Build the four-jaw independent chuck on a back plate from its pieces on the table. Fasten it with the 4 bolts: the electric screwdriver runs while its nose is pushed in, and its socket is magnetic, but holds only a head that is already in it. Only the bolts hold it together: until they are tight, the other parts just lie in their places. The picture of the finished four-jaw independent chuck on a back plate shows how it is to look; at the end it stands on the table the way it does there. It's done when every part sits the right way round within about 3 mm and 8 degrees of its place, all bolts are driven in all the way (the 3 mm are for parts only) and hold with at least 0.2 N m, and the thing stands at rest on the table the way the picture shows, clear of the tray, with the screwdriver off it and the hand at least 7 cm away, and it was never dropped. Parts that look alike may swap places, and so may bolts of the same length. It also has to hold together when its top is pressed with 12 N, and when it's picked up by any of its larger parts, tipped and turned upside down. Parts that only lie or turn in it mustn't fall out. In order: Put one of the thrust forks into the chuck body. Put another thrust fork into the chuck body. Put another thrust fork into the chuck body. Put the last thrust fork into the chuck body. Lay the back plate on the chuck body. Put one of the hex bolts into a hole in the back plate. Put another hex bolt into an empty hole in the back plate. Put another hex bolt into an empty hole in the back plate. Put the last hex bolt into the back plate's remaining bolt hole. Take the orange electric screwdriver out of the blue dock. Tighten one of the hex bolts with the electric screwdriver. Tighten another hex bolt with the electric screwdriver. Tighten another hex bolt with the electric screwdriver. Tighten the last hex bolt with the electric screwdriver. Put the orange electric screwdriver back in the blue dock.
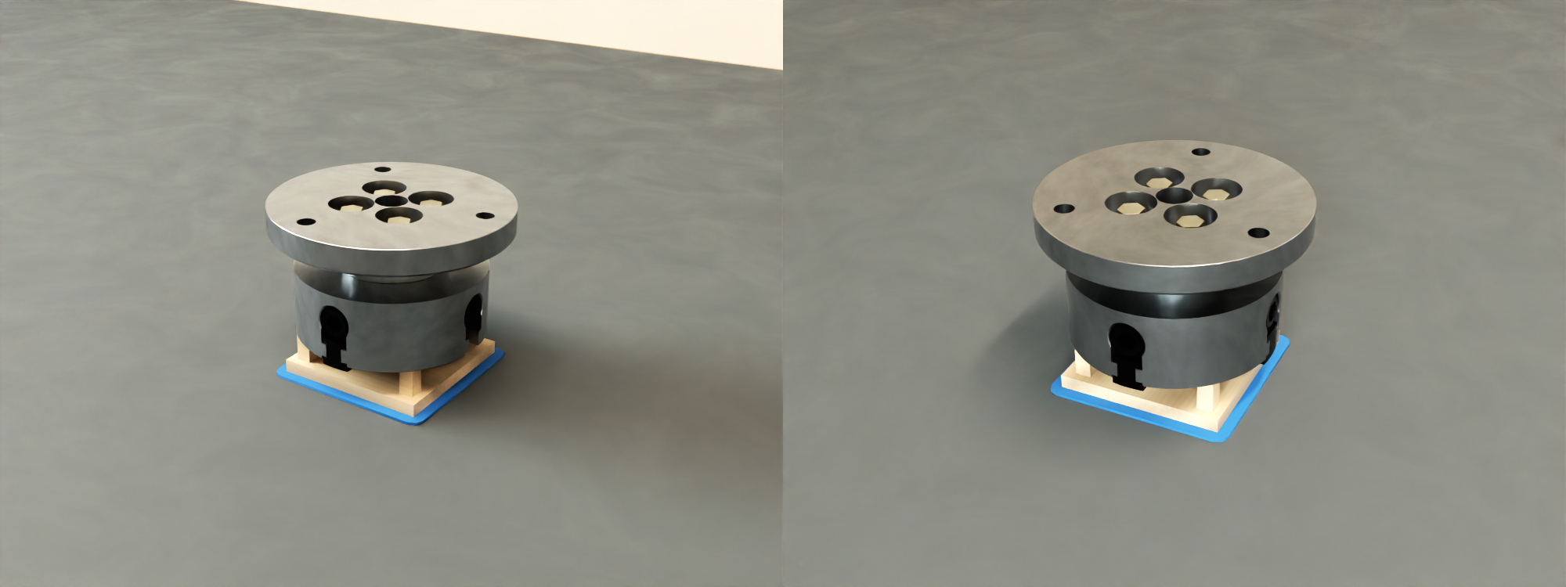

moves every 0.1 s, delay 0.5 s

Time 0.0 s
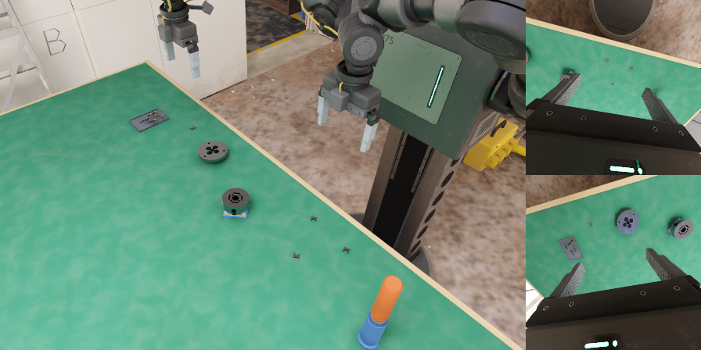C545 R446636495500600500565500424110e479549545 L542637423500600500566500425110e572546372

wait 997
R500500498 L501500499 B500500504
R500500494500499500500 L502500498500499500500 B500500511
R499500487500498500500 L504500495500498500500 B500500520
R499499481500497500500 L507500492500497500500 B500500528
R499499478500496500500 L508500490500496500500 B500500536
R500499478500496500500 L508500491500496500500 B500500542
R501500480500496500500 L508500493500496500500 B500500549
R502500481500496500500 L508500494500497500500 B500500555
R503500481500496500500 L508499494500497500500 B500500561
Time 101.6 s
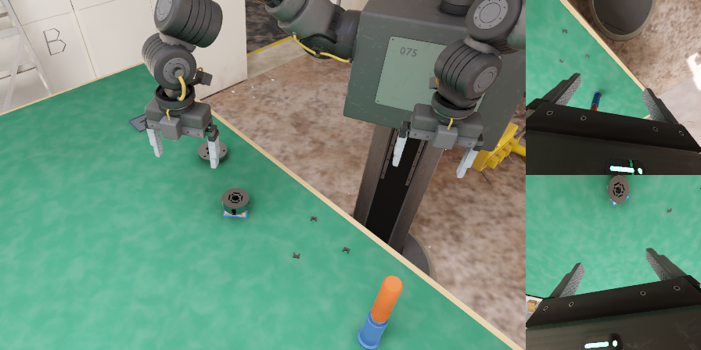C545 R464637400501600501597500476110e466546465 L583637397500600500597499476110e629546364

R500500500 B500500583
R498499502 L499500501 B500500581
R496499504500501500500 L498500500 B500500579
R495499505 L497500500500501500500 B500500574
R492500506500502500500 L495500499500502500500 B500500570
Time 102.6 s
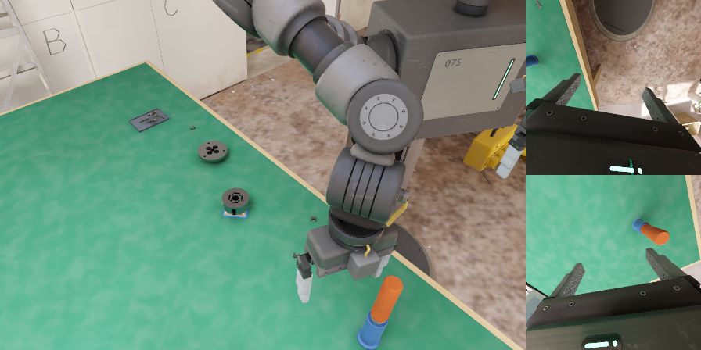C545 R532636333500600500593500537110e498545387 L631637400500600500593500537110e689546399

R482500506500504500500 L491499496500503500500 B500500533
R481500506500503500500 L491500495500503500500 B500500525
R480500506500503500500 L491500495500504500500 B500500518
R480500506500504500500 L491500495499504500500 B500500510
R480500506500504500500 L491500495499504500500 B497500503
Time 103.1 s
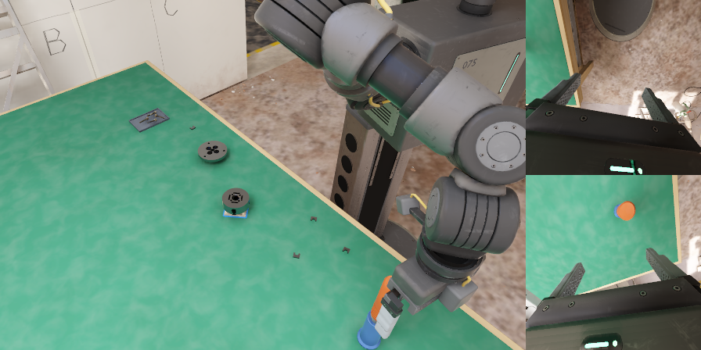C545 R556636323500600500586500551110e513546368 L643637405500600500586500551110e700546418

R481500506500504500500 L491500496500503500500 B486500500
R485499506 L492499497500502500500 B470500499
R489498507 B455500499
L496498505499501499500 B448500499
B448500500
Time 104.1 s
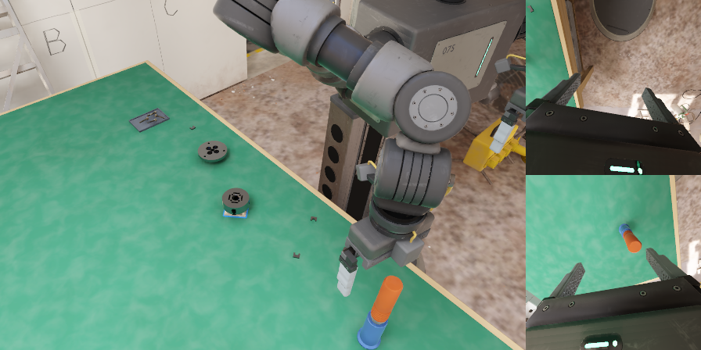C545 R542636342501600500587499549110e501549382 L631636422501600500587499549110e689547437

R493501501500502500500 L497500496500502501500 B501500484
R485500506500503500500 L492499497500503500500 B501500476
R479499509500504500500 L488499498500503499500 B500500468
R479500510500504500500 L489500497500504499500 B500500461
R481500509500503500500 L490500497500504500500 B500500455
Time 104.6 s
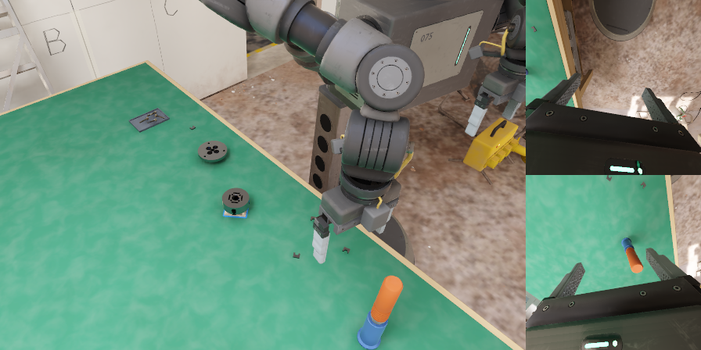C545 R535636353501600500588499548110e493549396 L625637432501600500587499549110e682547450

R484500508500503500500 L492500496500503500500 B500500449
R485500509500503501500 L492500498500503500500e491497501 B500500443
R486499510500503501500 L492500499500503500500 B500500437
R486499511500503500500 L491499500500503500500 B500500431
R488500511500503500500 L492499500500503500500 B500500428
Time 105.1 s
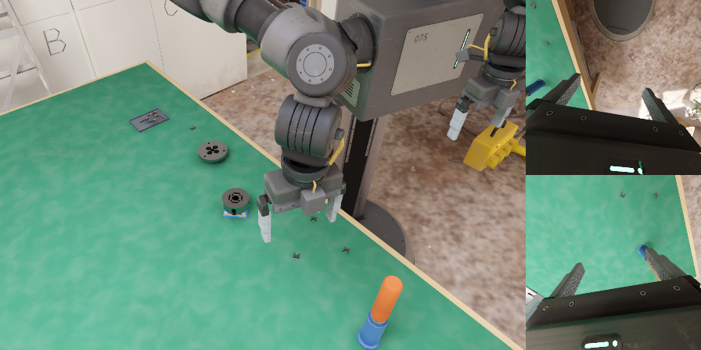C545 R512636363501600500594499533110e478550409 L613637427501600500594499534110e673547440

R491500510500503500500 L493500500500503500500 B500500424
R493500509 L494500500 B500500421
R494499508500502500500 L495500501500502501500 B500500418
R495499508 L496500501 B500500415
R496499507 L497500501500502500500 B500500414
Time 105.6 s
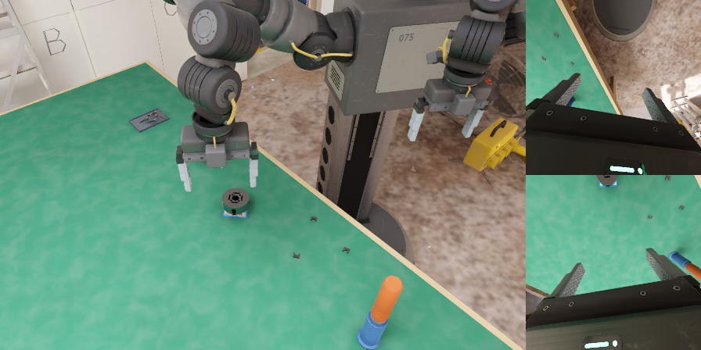C545 R476636390501600500600499506110e455553442 L591637423501600500600499507110e653546424

R498500506500501500500 L498500501 B500500414
R499500503 L499500501 B500500414
B500500414
R501499499 L501499500 B500500417
R502499497 L502499499 B500500419
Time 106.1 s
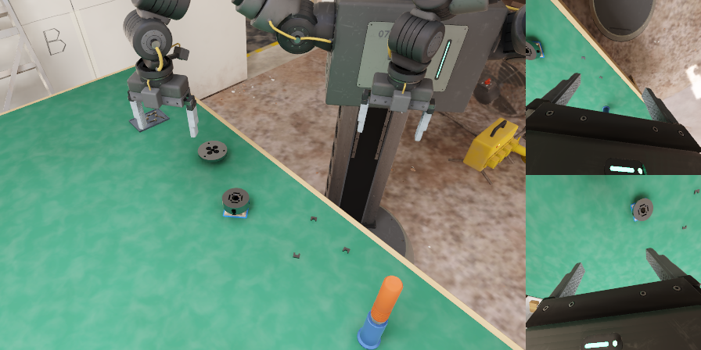C545 R445636433501600500596499473110e441556489 L565637426500600500596500473110e625546409

R502499495500499501500 L503500499500499500500 B500500423
R501499493 L504500498 B500500425
R501500492500498500500 L504500497500498501500 B500500430
R501500490 L504500496500498501500 B500500434
R500500488500498500500 L504500496500498500500 B500500440
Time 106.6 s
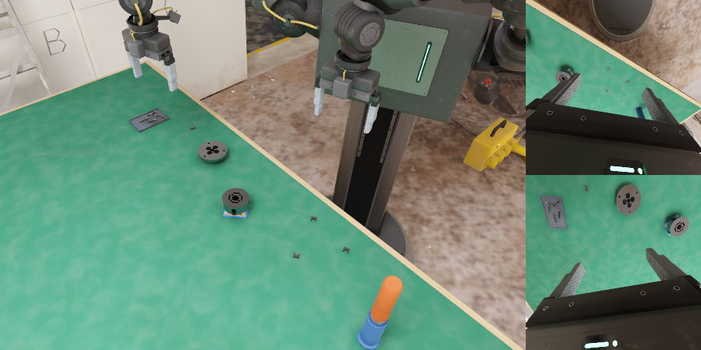C545 R431636481501600500583499444110e444556536 L542637437501600500583499444110e593546403

R499499486501497500500 L505500494500498500500 B500500445
R499499485500497500500 L506500494500497500500 B500500452
R499500483500497500500 L506500493500497500500 B500500459
R498500482500497500500 L506500492500497500500 B500500465
R497500481500497500500 L506500492500496500500 B500500473
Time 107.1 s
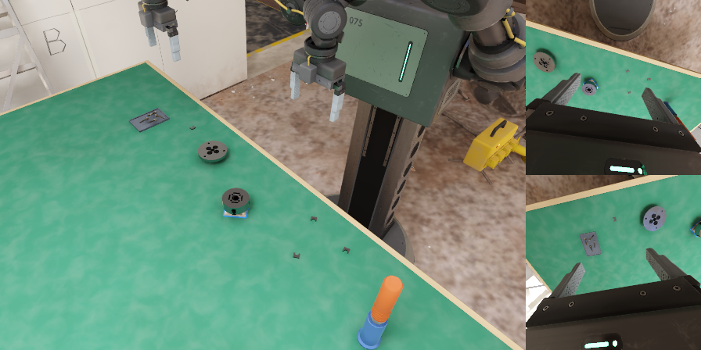C545 R430636519500600499567499426110e457555570 L528637450500600500567500426110e568546403

R496499480500497500500 L506500491500496500500 B500500480
R496499479500496500500 L506500491500496500500 B500500489
R497500479500496500500 L506500491500497500500
R497500480500496500500 L506500491500497500500
R497500485 L505500493500497500500
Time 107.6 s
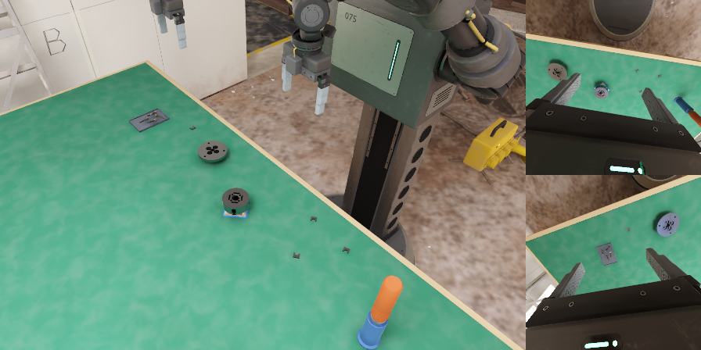C545 R433636536501600500559500419110e468552584 L523637457500600500559500419110e553546405

R498499491 L503499496
R500500496499499500500
R500500499
hold
hold
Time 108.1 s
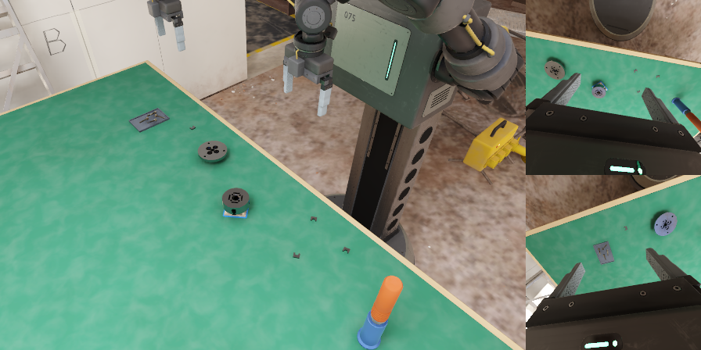C545 R432636530501600500562500421110e468549580 L524637454500600499562500421110e551546402

hold
hold
L501500500
L500500500
hold
hold
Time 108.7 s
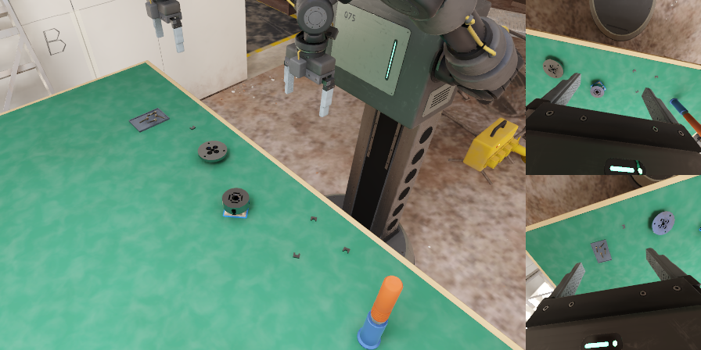C545 R432636529501600499563499422110e467549578 L525636454500600499563500422110e552546401

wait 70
R500499502
R499498505499500501500
R499497507498499501500
R499497510497499501500e507501513
R499497512497499501500
R499497513496498502500
R499497514496498502500e511503521
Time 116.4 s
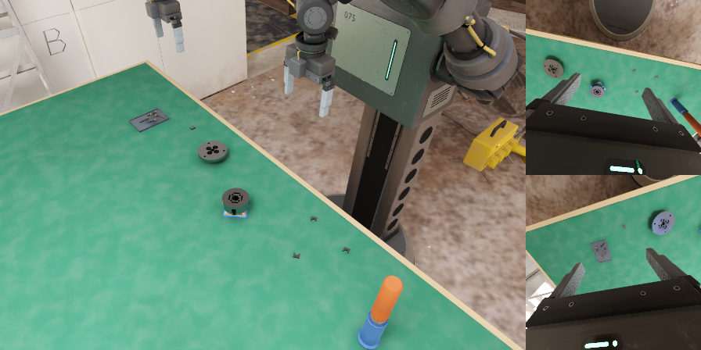C545 R432636529501600499563499422110e467549578 L524637454500600499563500422110e552546401

R499497516495497502500
R500498517495497502500e514506524
R501500517494496502500
R501501516493496502500e514511527
R502503514492495502500
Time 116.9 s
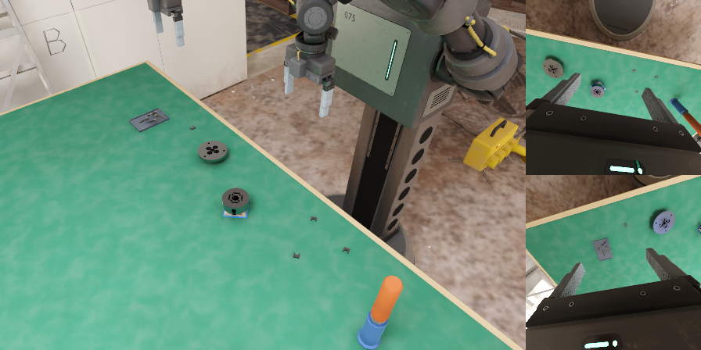C545 R431635534498600494564496424110e470550585 L524637454500600500563500422110e552546401

R503505513492494503500e514517527
R504508510491493503500
R505508506491492503500
R506510502490491503500
R506512498490489503500
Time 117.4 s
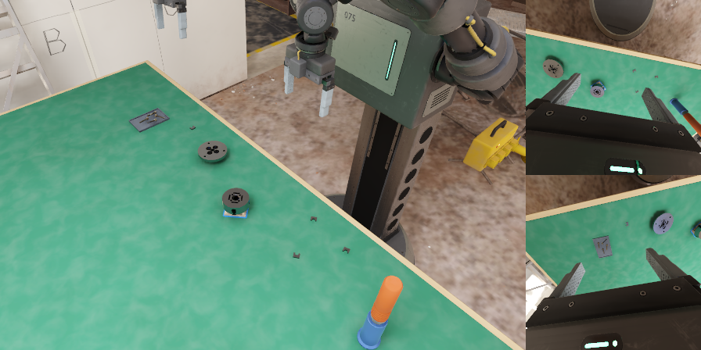C545 R431634543495598483569491428110e477555598 L524636454500600500563500422110e552546401

R506513493489488504500
R507512487489486505500e503533517
R507512481488485506500e499537514
R507511477488484506500e495538510
R508510472488483507500e492537505
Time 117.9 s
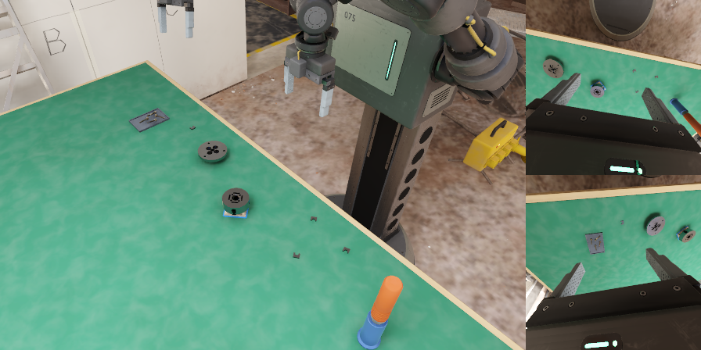C545 R433639546494594466579484441110e483566612 L524636454500600500563500422110e552546401

R508508467489481508500e488536501
R509506462489479509500e484535495
R509504459490478511500e481533490
R510501456490477512500
R510498453491475514500
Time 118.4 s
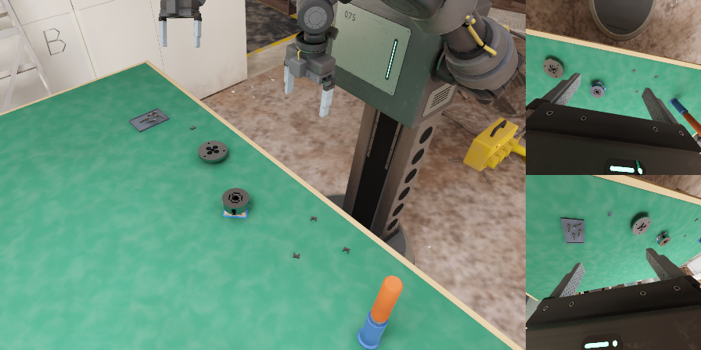C545 R436645538497585447592482466110e484583620 L525636454500600500563500422110e552546401

R511495452491474515500
R512493452492474516500e471515473
R513490454493474517500e472505471 Le499499500
R514488456494474518500
R516485456495472521500e472493467
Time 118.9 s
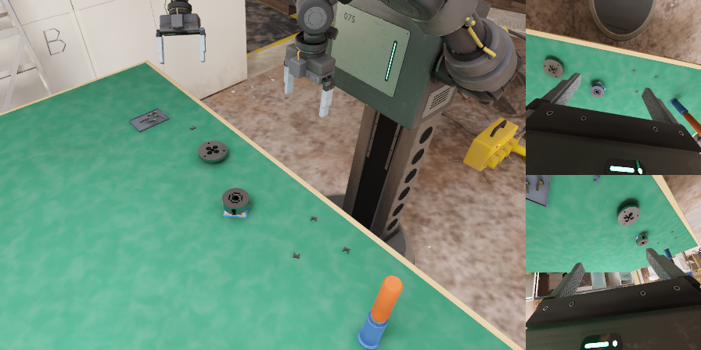C545 R441647519505574433600498505110e475600617 L524636454500600499563500422110e553546401

R517479455495471524500
R515484463497475522500e478481468
R513486470498478519500e483479471
R511485475499480519500e486476473
R510487479499481519500e489477475
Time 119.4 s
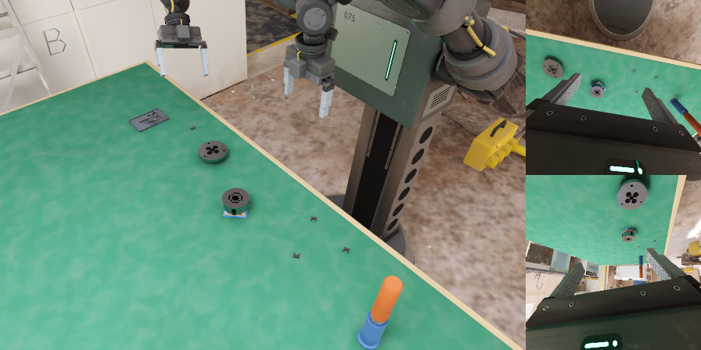C545 R446644497516569429586526544110e462607605 L524637454500600499562500422110e552546401

R509486482500482518500e491474477
R508488484501484517500e494473479
R506490487501486516500e497475481
R505490489501487515500
R504490492501488513500e500477486
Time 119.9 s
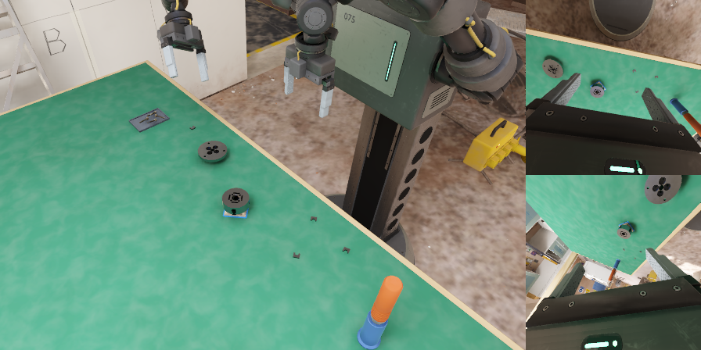C545 R453636480518573434546553571110e451598588 L524637454500600499563500422110e553547401

R503491494502490512500
R501492495502491511500e502479490
R501494496501493509500
R501495497501495507500e502487495
R501496498501496505500
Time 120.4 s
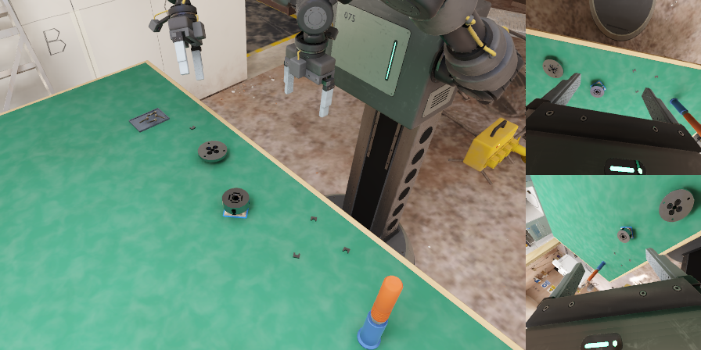C545 R456630473514578439510560579110e448586578 L524636454500600499563500422110e553546401

R500497499501497503500
hold
hold
hold
hold
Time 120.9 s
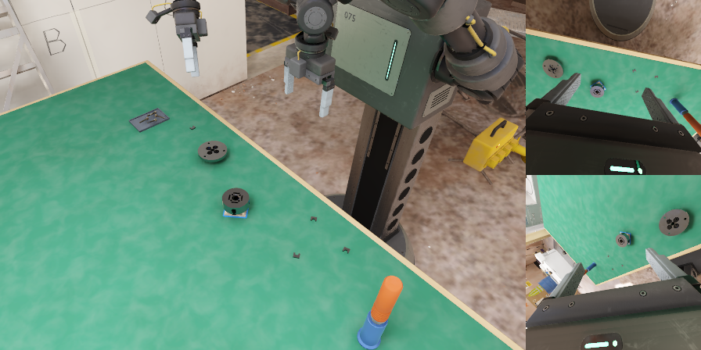C545 R457627471509582443490558581110e449577573 L524636454500600499563500422110e552546401

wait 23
R501502500500499501491 L501501499500500500496
R501508499500497501500 L502506497500498500500
R502518498501493500463e497505496 L502513492500495500483
R504534494501486500500 L503527484500491500500
R506548492501481500460 L503539478500487500471
R507558491501478500472 L505545475500485500500
R507557492500478500466e488524480 L505544475500485500463
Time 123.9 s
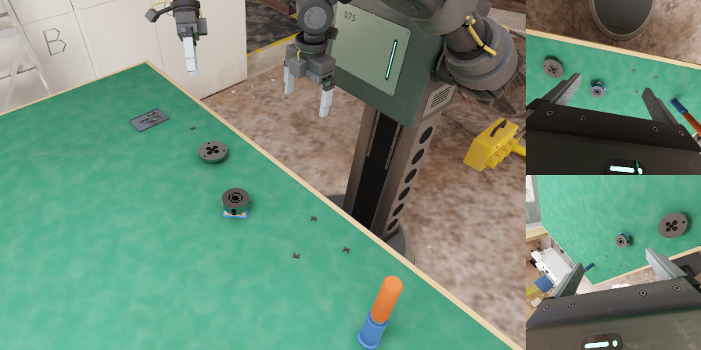C545 R457627471508582443487557581110e449576572 L525637454500600499563500422110e552546401

R508552494499479500500 L508544475500485500500
R507541495498483500487 L509543474500485500479
R505530496498488500500 L509544473500485500500
R503519497499493500500 L508545473500485500487e501536477
R502509499500497500500 L507545474500485501500
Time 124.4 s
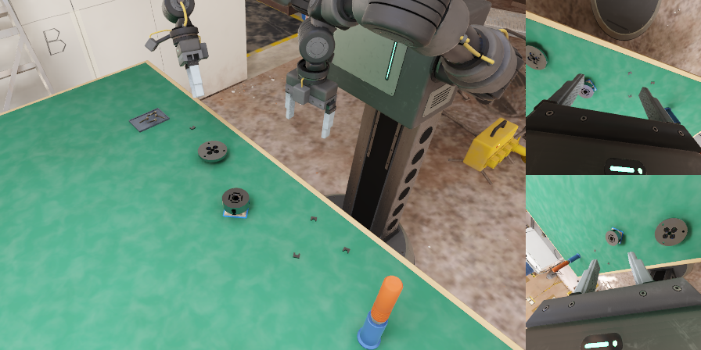C545 R459645468521583448468556576046e445583567 L526651446500600499575500433091e549556394

R501502500500499500500 L507546475500485501488
L507545476500485500500
L506545477500485500495
R500500500 L504538482500489500500
L502529489499493500500
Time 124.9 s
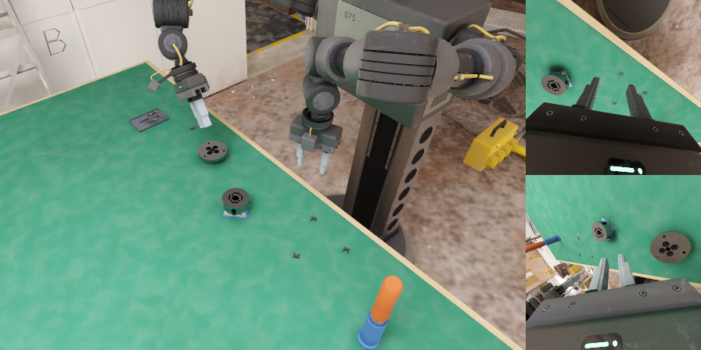C545 R462664466535582454449557564018e441592559 L530673433501600500589499455043e547574382

L501518495499496500500
L500510499
hold
hold
hold
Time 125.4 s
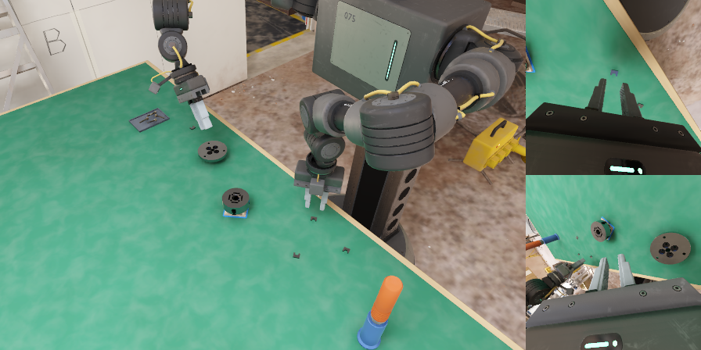C545 R462665465535582454449557564018e441592559 L533695421501600500597500478026e549594372

hold
hold
hold
hold
hold
